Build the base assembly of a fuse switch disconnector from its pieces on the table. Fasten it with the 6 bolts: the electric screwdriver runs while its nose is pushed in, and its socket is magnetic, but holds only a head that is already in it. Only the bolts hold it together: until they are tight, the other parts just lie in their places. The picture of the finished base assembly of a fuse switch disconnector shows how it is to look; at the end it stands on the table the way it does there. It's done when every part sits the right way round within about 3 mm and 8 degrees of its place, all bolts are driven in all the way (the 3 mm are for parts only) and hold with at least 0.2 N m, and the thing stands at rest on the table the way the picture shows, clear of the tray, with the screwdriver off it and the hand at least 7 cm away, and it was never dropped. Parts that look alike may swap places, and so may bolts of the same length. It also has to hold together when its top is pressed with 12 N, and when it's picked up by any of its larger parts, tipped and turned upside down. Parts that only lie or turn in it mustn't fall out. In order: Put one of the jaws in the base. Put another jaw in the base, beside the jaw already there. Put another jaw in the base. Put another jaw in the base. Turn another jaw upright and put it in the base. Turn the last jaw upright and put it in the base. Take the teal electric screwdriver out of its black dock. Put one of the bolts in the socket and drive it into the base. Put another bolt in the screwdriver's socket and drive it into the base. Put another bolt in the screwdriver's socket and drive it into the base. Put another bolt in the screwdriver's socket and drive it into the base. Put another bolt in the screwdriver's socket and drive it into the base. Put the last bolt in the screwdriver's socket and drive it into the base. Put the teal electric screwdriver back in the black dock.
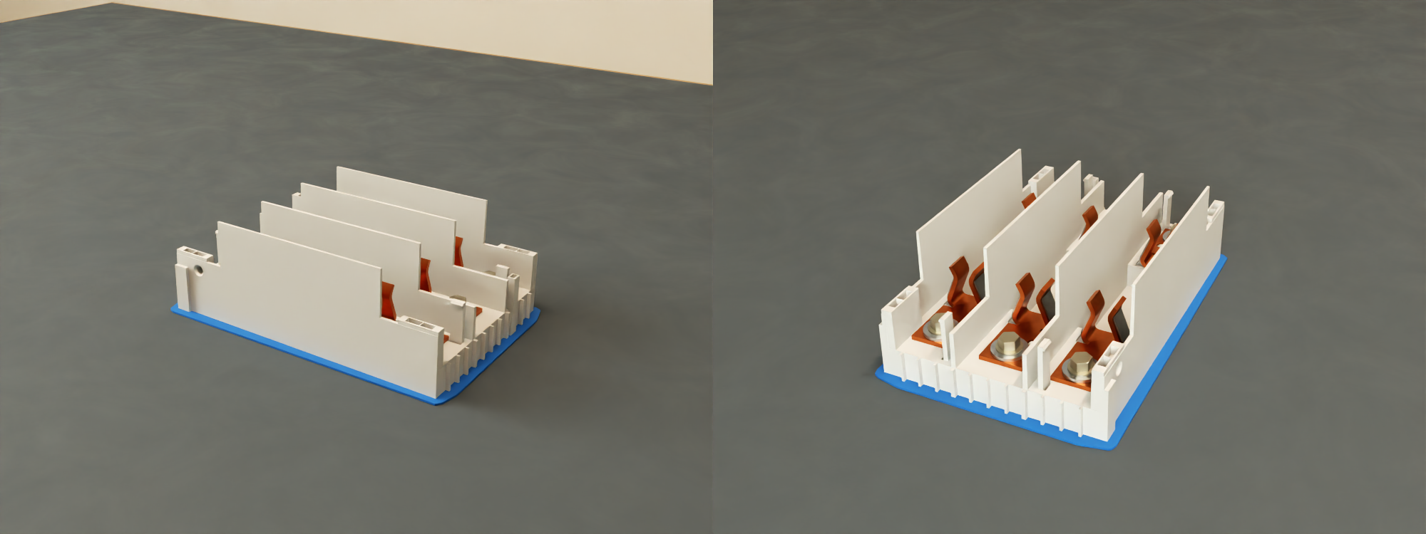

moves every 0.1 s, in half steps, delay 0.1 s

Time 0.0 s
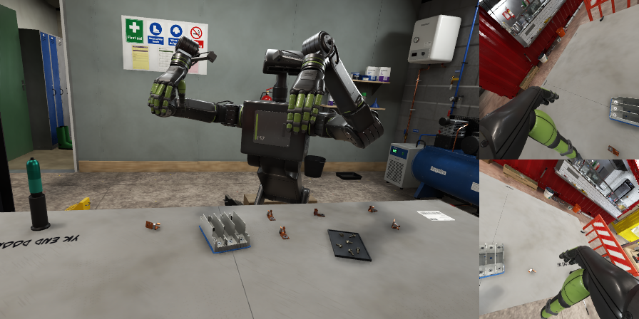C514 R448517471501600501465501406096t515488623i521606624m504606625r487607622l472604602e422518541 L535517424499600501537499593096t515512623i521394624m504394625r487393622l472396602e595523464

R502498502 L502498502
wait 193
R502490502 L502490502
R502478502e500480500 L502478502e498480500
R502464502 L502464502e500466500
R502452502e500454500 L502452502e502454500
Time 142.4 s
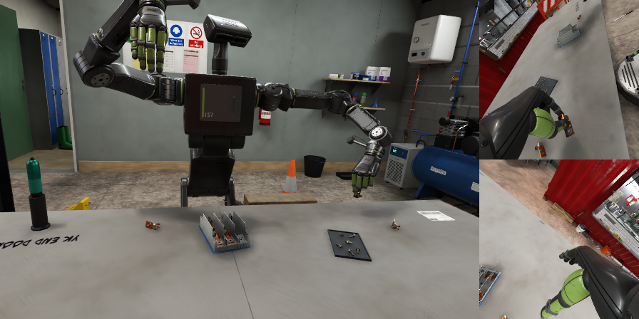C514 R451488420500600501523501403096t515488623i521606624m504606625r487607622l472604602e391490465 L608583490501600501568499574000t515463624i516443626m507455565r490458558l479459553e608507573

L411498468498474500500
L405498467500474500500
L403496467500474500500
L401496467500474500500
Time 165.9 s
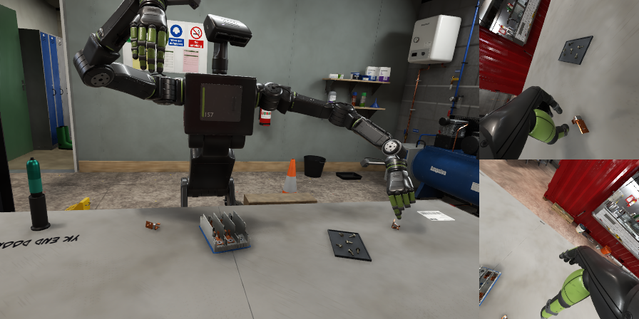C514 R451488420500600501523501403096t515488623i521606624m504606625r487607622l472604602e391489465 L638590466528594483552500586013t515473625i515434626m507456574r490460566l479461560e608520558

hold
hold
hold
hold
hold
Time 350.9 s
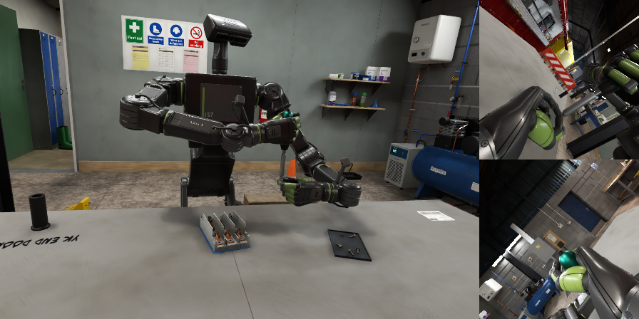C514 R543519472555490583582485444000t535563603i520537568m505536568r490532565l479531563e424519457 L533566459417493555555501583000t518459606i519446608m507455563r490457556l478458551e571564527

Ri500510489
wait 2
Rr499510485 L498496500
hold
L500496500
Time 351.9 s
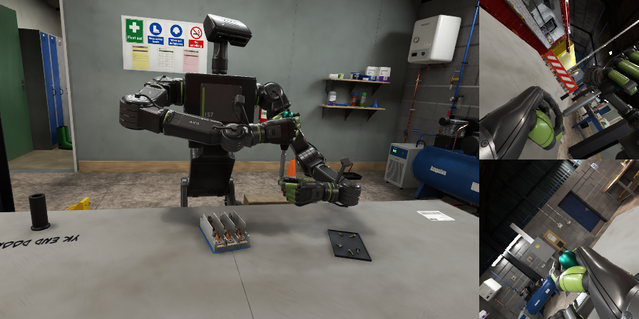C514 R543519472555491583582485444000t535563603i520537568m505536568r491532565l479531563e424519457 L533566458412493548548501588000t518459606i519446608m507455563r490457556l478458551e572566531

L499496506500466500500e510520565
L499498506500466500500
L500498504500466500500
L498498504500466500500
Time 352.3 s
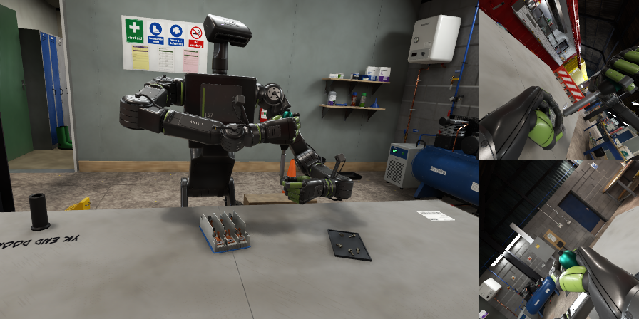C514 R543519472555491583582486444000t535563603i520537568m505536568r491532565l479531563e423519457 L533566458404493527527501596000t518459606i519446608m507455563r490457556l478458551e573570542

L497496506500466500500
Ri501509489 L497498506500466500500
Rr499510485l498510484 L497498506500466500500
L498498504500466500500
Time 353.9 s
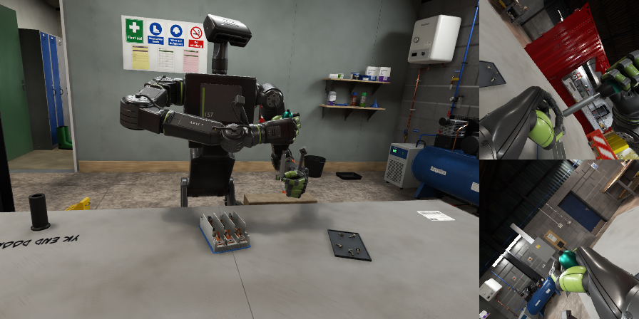C514 R543519472555490583582485444000t535563603i520537568m505536568r491532565l479530562e424519457 L534565457417484447446501584000t518459606i519446608m507455563r490457556l478458551e552579579

Rr498510485l499510484 L498494502
hold
hold
Rr499510485 L498498500
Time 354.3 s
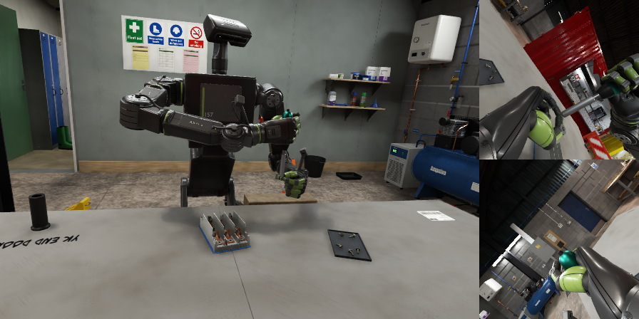C514 R543519472555490583582485444000t535563603i520537568m505536568r490532565l479530562e424519457 L534565457417482447446501584000t518459606i519446608m507455563r490457556l478458551e549580578

L496500500
hold
L498500502
hold
hold
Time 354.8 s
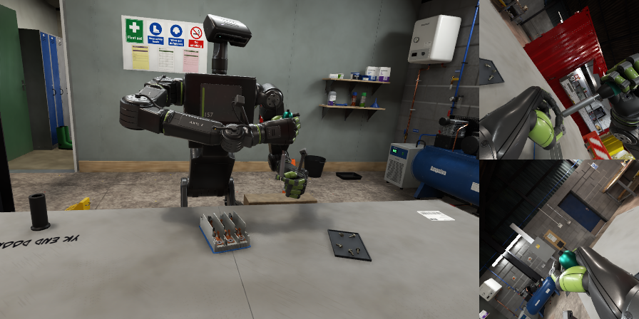C514 R543519472555490583582486444000t535563603i520537568m505536568r491532565l479530562e424519457 L534565457417482447446501584000t518459606i519446608m507455563r490457556l478458551e548581578

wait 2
Lt503480487i505520482
L498496502t503480486i505521481
Lt502489494i503512491
Lt501500500i501500500
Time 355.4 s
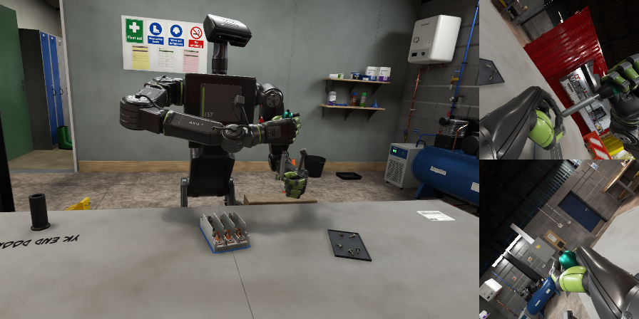C514 R543519472555490583582485444000t535563603i520537568m505536568r491532565l479530562e424519457 L534565457417482447446501584000t518459606i519446608m507455563r490457556l478458551e549580578

Rr500510485 Lt500502500i500498500
Ri502509489 Lt500505500i500496500
Lt499505500i499495500
Lt500504500m500500501r500500501
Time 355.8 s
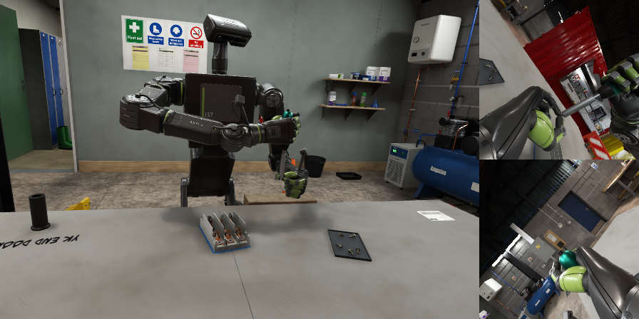C514 R543519472555490583582485444000t535563603i520537568m505536568r491532565l479530562e424519457 L534565457417482447446501584000t518462606i519444608m507455563r490457556l478458551e549580578

Ri501509489r499510485 Lt500502500m500501505r500501502l500501501
Li500499500m500502507r500502506l501502505
Lt500505501i500495500m500502508r500501504l500502504
Li499496500m500500506r500501503l501502504
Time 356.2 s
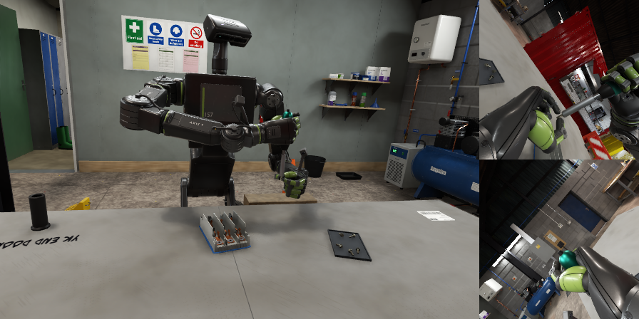C514 R543519472555490583582485444000t535563603i520537568m505536568r491532565l479530562e424519457 L534565457417482447446501584002t518465606i518441608m507457568r490459560l479460554e548581578

Lt500504500m500499504r500502503l500501505
Lm500499503r500502504
L500498502
Ri500509489 L503498506r500500502
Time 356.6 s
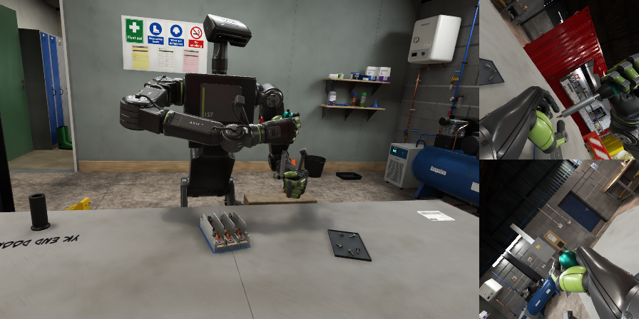C514 R543519472555490583582485444000t535563603i520537568m505536568r491532565l479530562e424519457 L534565457417482447446501584008t518470607i518437608m507456574r490461564l479461559e548581578

L511500511r500499501
L519502516r500499501
L528504521
Rl499510485 L536506525
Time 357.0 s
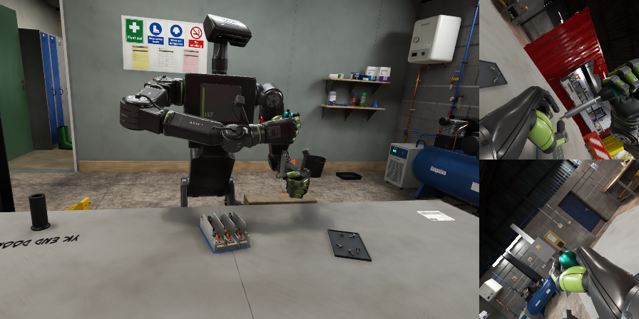C514 R543519472555490583582485444000t535563603i520537568m505536568r491532565l479530562e424519457 L537565460417482447446501584008t518470607i518437608m507456574r490460566l479461559e548580580

L536508525
L526506518
L515504509
Ri501509489r498510485 L506500505
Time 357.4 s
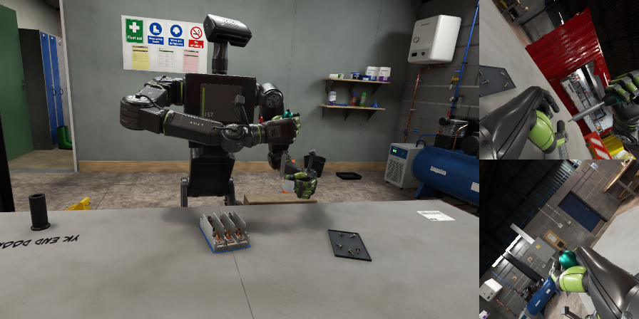C514 R543519472555490583582485444000t535563603i520537568m505536568r491532565l479530563e424519457 L544567464417482447446501584008t518470607i518437608m507456574r490460566l479461559e549579583

hold
hold
hold
hold
Rr499510485
hold
hold
hold
Rl498510484
hold
hold
Rr500510486
hold
Rl499510485
hold
hold
Rl499510484
hold
Rr499510485
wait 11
Rr498510485
hold
hold
hold
hold
Rr499510485
hold
hold
hold
hold
Ri502509489
hold
hold
Ri501509489r500510485
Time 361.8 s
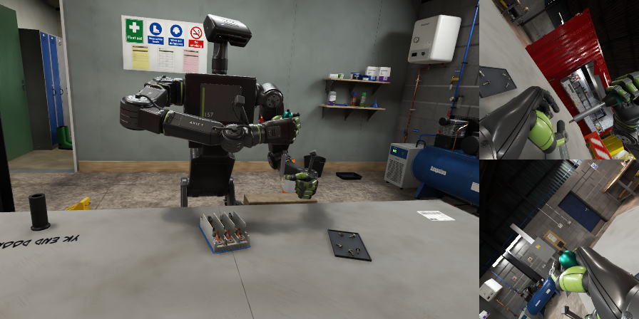C514 R543519472555490583582485444000t535563603i520537568m505536568r491532565l479530563e424519457 L545567464417482447446501584008t518470607i518437608m507456574r490460566l479461559e549579583

hold
hold
hold
Rr499510485
hold
hold
hold
Ri500509489
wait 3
Rl498510484
hold
R492500495 L502498500504498498500
R485502485500500502500 L506496501512494497500
R480506480502500502500i501509489l499510484 L508494499514492495500e554474521
R480506480502500502500 L508494499514492495500
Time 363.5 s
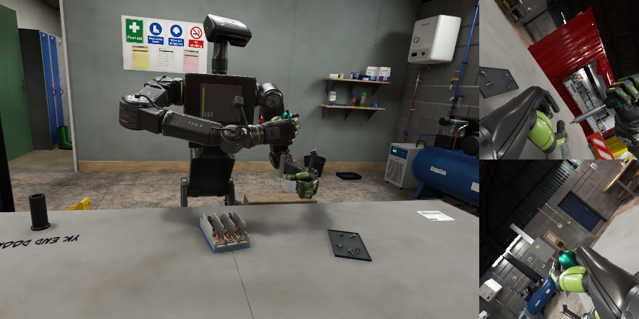C514 R542520470555490583582486444000t535563603i520537568m505536568r491532565l478530562e423519457 L546568464418485445445498583008t518470607i518437608m507456574r490460566l479461559e552578584

R482508480 L508496499517492493500e563468514
R482506478500500502500r498510485 L510498497517490493500e571462511
R480506480502500502500 L511498495517490493500e594442503
R478508478502500504500 L504488498512492495500e550468501
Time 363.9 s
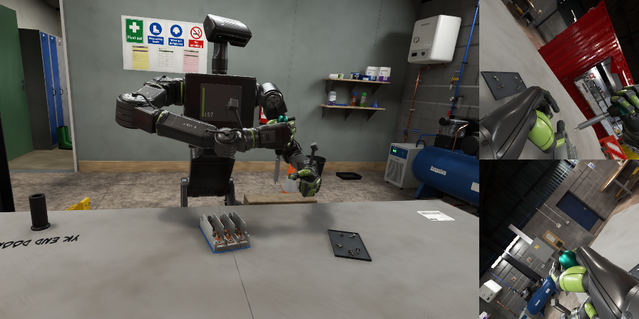C514 R538522465555489583582488444000t535563603i520537568m505536568r491532565l479530562e421518457 L548568463421495438439491579009t518470607i518437608m507456574r490460566l479461559e566570588

R476510474502500504500 L506486499514492495500
R473510469502500502500r499510485 L514494497523488494500
R473510469502500502500 L518496496525484490500
R471512465502500504500 L519494494527484488500
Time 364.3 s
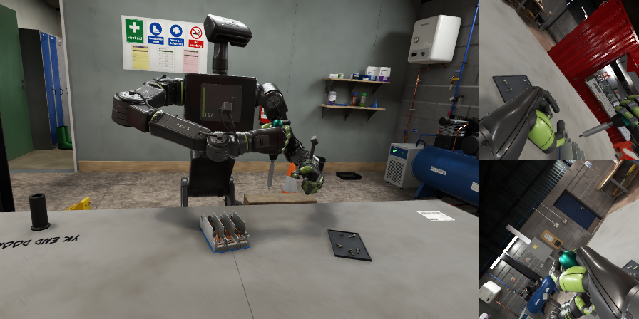C514 R534525459556488582582491443000t535563603i520537568m505536568r490532565l479530562e418517457 L551567462426506433433483573009t518470607i518437608m507456574r490460566l479461559e564572587

R462518452503500506500 L525492488537480487500
R451524439505500507500 L532492485546474484500
R448526433505500507500 L534492485550472482500
R448526433505500507500 L534496485552472483500
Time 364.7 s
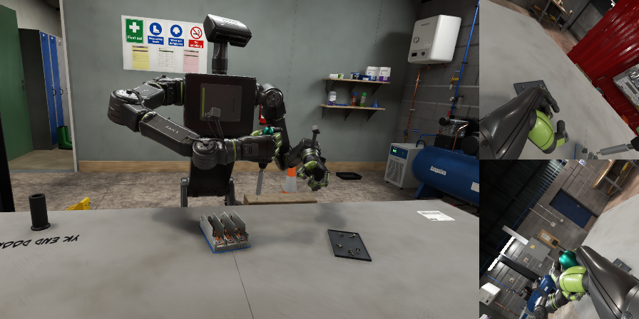C514 R526529448556488582582496443000t535563603i520537568m505536568r491532565l479530562e416516457 L557567459438532428421473556009t518470607i518437608m507456574r490460566l479461559e556579576

R451526439505500507500 L535504485552472481500
R455530448505500507500 L534518485552472481500
R465534463504498504500r500510485 L532534483552472483500
R474542478502498504500 L534546481554472483500
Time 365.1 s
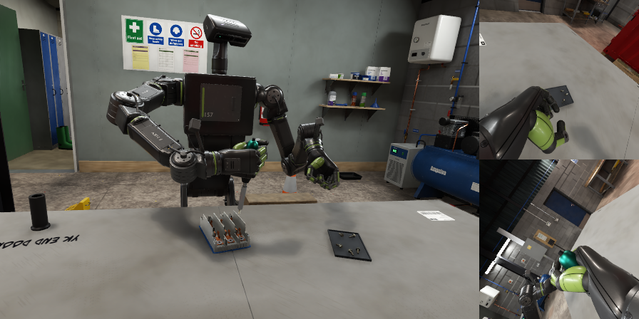C514 R515537433557486581582503443000t535563603i520537568m505536568r491532565l479530561e417519457 L567571456462568437408468521009t518470607i518437608m507456574r490460566l479461559e564577549

R487546493l499511486 L536550479552472481500
R494544501 L536550479552472481500e496474413
R497538508500500500500 L534550481552472483500e474478413
R495532506r499510485 L534550481550472482500e426492411
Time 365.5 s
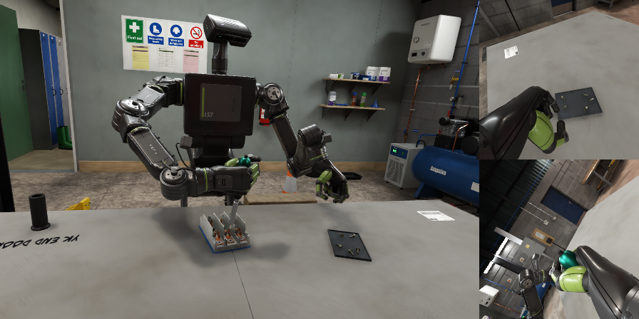C514 R512546431557486581582505443000t535563603i520537568m505536568r491532565l479530562e419524458 L575581453481589459403477494009t518470607i518437608m507456574r490460566l479461559e564573535

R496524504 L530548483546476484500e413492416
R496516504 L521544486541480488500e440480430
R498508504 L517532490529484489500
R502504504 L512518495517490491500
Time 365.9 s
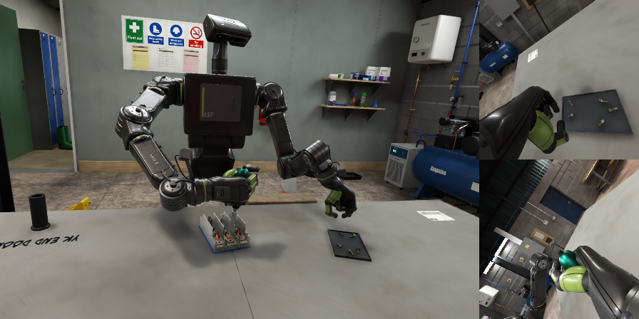C514 R511552431557486581582505443000t535563603i520537568m505536568r491532565l479530562e421528459 L583593450497600494405495469009t518470607i518437608m507456574r490460566l479461559e550568515

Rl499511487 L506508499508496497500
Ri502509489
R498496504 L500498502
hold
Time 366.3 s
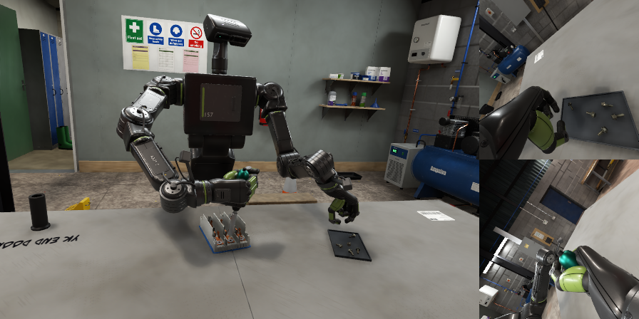C514 R512553432557486581582505443000t535563603i520538568m505537568r491532565l479530562e421528459 L584595449500600499406500465009t518470607i518437608m507456574r490460566l479461559e550567514

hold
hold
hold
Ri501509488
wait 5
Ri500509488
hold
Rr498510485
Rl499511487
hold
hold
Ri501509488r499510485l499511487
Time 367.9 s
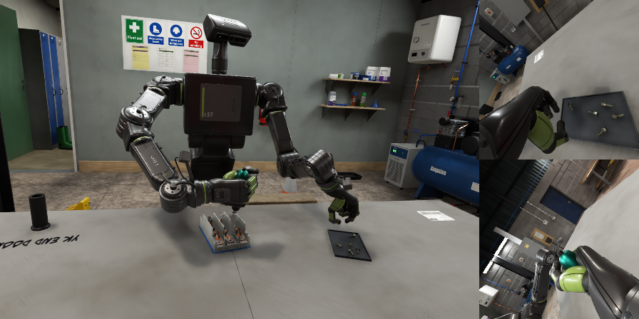C514 R512553432557486581582505443000t535563603i520538568m505537568r490532565l479531562e421528459 L584595449500600499406499466009t518470607i518437608m507456574r490460566l479461559e550567514

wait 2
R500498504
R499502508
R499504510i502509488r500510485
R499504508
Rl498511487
